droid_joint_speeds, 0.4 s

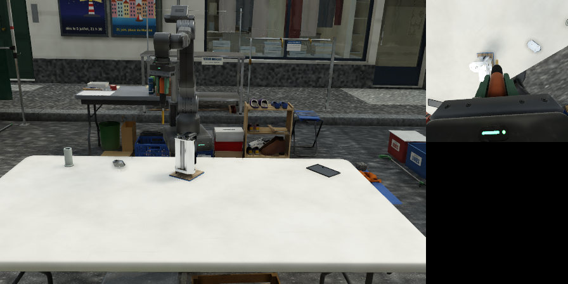R joints 17 20 68 -1 92 25, 481 -203 1184, 0 0 -100, -68 -74 1, 30. Torso joints 445. Base. Camera 2268 -432 1518, -92 25 -31, 25 97 2

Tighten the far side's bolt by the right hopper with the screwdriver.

[-0.47, 0.06, -0.10, 0.00, 0.04, -0.14, 1.00, 0.000, 0.000, 0.000, 0.000]
